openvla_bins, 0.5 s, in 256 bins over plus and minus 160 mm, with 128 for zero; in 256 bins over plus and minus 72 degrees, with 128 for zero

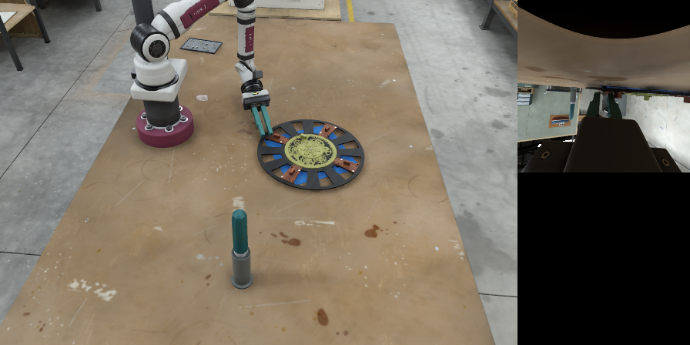R 22 -122 1253, 27 88 -39, 96 -20 20, 13. Camera 1563, 0 -72 -69

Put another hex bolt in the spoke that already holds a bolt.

128 122 122 128 128 128 30
